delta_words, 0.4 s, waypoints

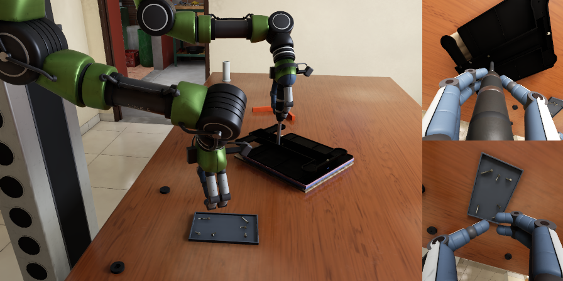R -7 430 615, 0 100 0, 33 0 -94, 10, tips 0 -14 129, 12 13 131, -12 13 131. L 201 363 967, 0 100 0, 16 0 -99, 20, tips 0 19 145, 12 -17 146, -12 -19 146. Base. Camera 511, -1 42 91, 100 2 0

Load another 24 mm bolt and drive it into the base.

R right 0 tipaway 0 open 1t500500500i500500500m500500500 L left 1 down 4 tipaway 0 close 14t500468482i500521491m500526488 B500500500
